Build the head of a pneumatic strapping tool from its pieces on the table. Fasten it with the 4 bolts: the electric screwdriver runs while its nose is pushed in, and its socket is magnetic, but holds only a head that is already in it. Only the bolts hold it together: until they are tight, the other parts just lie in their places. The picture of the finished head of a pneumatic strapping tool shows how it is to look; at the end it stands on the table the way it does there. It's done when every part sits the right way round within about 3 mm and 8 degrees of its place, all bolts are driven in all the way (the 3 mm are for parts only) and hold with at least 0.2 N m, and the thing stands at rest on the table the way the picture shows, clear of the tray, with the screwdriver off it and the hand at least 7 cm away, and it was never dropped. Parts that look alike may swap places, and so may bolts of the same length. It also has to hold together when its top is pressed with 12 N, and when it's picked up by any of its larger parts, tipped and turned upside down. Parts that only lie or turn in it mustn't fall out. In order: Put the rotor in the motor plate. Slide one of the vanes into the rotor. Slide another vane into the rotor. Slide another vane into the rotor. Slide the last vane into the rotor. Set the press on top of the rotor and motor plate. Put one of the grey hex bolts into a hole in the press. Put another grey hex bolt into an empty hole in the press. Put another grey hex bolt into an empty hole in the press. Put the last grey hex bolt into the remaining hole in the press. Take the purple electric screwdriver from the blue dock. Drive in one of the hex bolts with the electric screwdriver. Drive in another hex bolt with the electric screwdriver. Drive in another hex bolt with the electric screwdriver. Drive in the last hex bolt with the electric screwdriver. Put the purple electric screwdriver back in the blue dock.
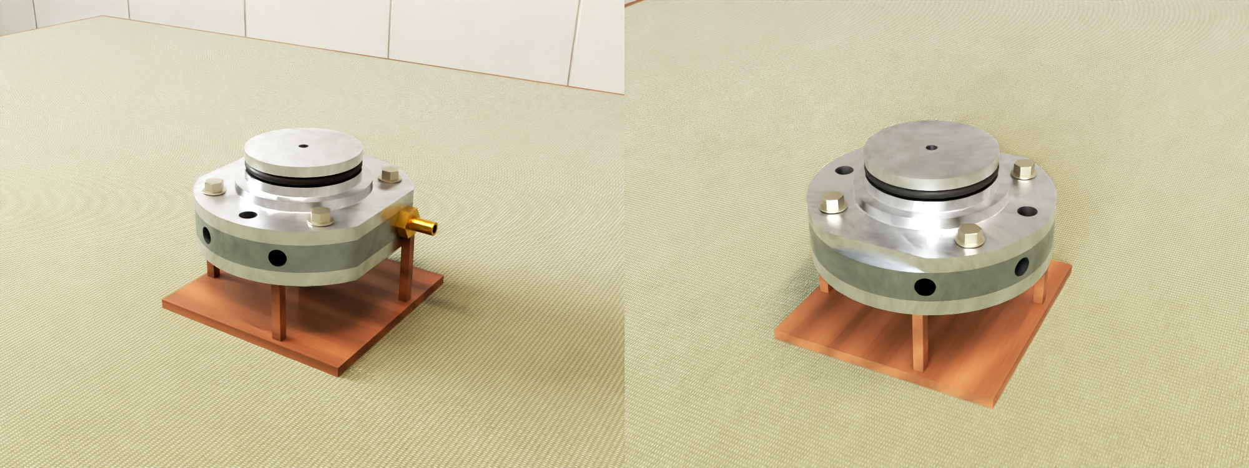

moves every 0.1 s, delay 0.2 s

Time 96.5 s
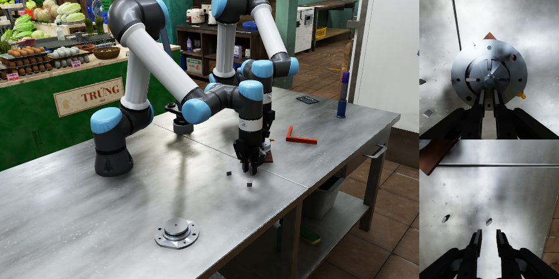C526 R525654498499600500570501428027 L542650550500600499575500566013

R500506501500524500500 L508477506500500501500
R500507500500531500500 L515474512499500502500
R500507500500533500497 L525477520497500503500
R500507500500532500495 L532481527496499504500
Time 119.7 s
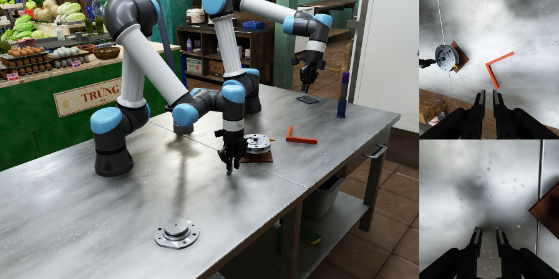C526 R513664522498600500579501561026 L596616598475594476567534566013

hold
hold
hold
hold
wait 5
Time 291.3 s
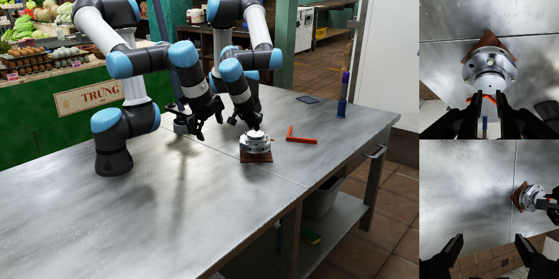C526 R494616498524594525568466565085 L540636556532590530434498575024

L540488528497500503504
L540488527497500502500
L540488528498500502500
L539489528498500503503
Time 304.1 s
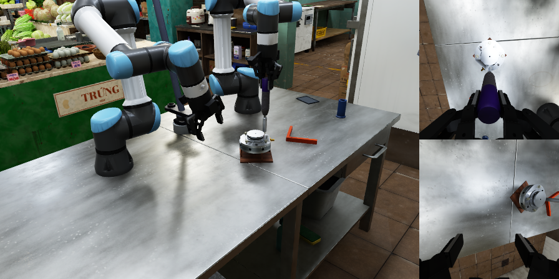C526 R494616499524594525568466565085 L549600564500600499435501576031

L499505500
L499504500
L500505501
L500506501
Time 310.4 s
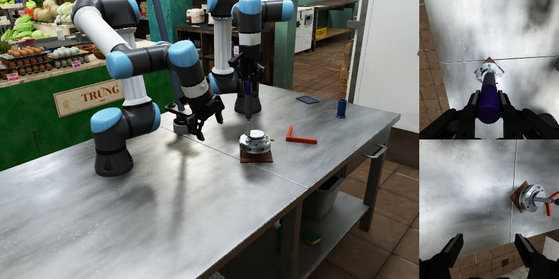C526 R494616499524594525568466565085 L529598548500600500434500576031

hold
hold
hold
L500500500
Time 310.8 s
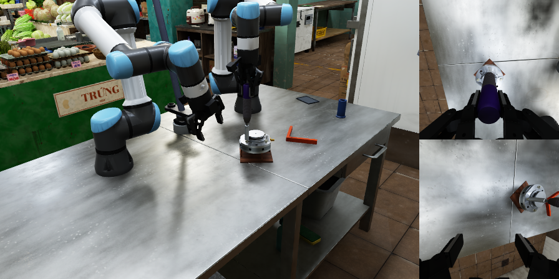C526 R494616499524594525568466565085 L529600547500600500434500576031

L500503499
L500505499
L500505500
L500506500
L500506500
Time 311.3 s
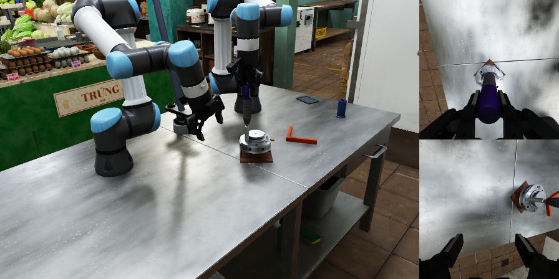C526 R494616499524594525568466565085 L529601547500600500434500576031

L500506500
L500504501
L500506500
L500506500
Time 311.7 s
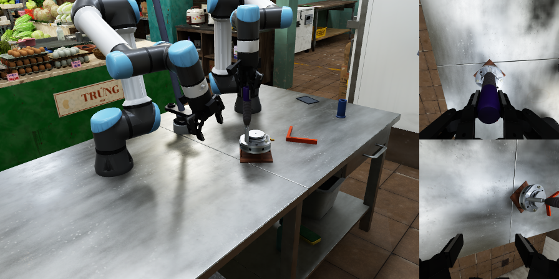C526 R494616499524594525568466565085 L529602547500600500434500576031

L500507500
hold
L500507501
L500508501
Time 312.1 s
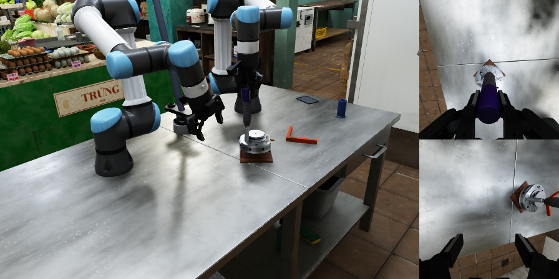C526 R494616499524594525568466565085 L529603546500600500434500576031

hold
L500508500
hold
L500508500
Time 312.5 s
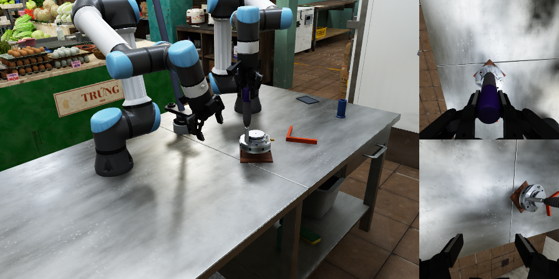C526 R494616499524594525568466565085 L529603547500600500434500576031

hold
hold
L500508501
hold
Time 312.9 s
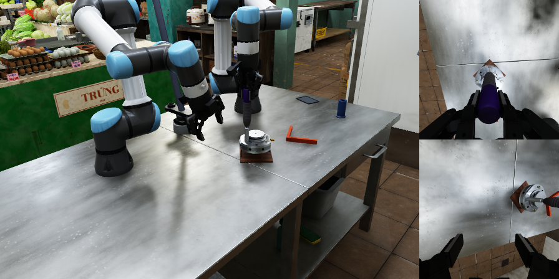C526 R494616499524594525568466565085 L529603547500600500434500576031

L500508500
hold
hold
hold
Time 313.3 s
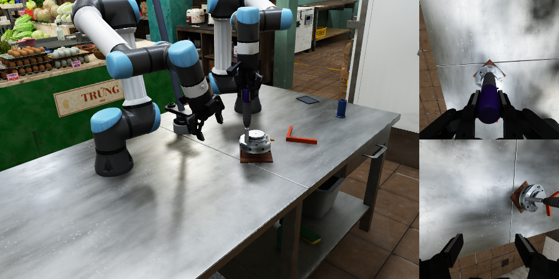C526 R494616499524594525568466565085 L529604547500600500434500576031

L500508501
hold
hold
hold
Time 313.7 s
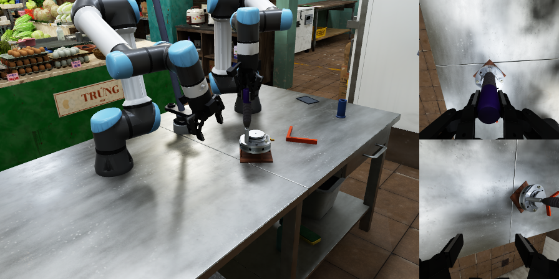C526 R494616499524594525568466565085 L529604547500600500434500576031

L500507500
L500507500
hold
hold
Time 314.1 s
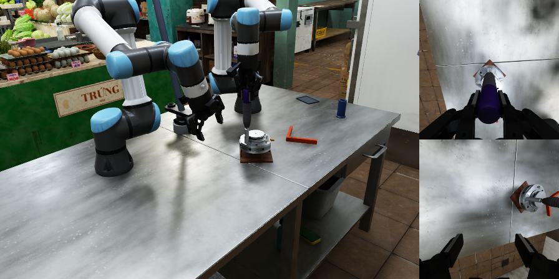C526 R494616499524594525568466565085 L529604547500600500434500575030

hold
L501505500
L500498500
L500489501
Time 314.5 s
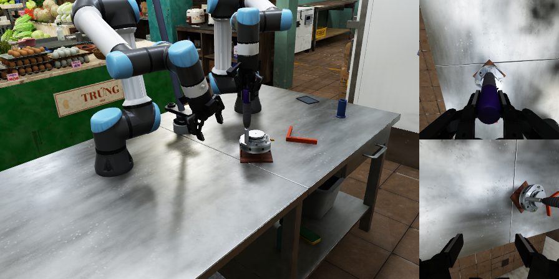C526 R494616499524594525568466565085 L529604547500600500434500575031

L501481502
L502476504
L503482510
L504491519
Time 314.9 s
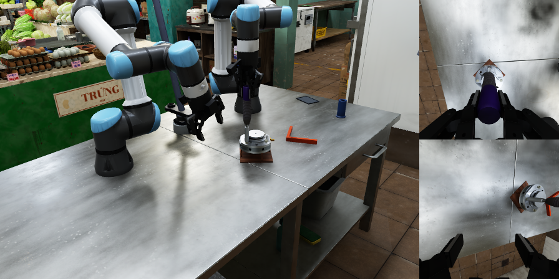C526 R494616499524594525568466565085 L529599547500600500434500576031

L505498530
L506500536
L505500531
L504499522500500499500
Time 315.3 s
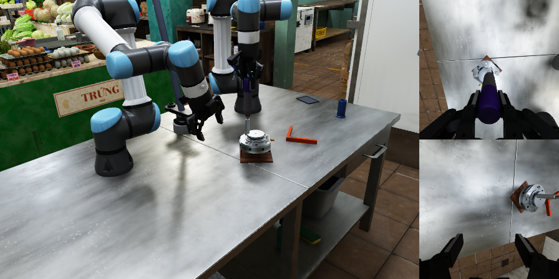C526 R494616498524594525568466565085 L530596557500600499434500576031

L503499515
L502499510
L501499506
L501500504
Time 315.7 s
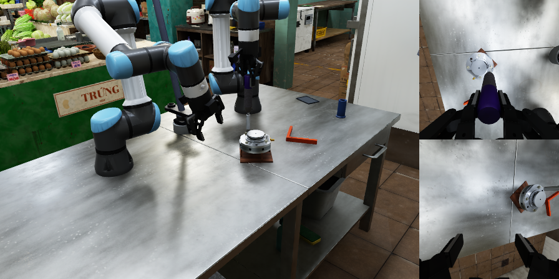C526 R494616499524594525568466565085 L532596566501600499435501576031

hold
L500499500
hold
hold
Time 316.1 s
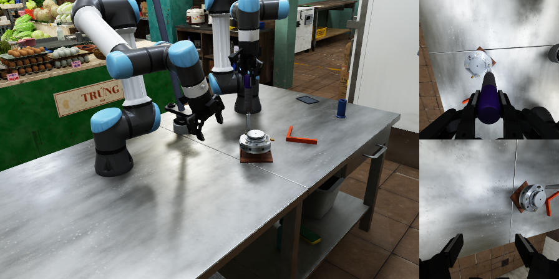C526 R494616499524594525568466565085 L532596568501600499435501576031

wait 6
L499500500
L496504497
L493509494500499501500
L494508495
L497503498
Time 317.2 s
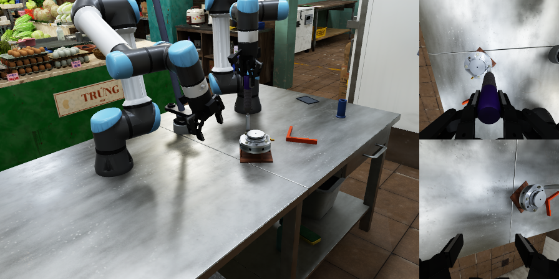C526 R494616499524594525568466565085 L530599566500600500434500575031

L499499500500500500500
L500499500
hold
L500500500
L500503500
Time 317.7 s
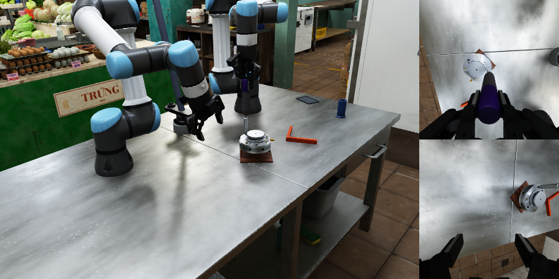C526 R494616499524594525568466565085 L530600566500600500434500575031

L500505500
L500504501
L500505501
L500506500
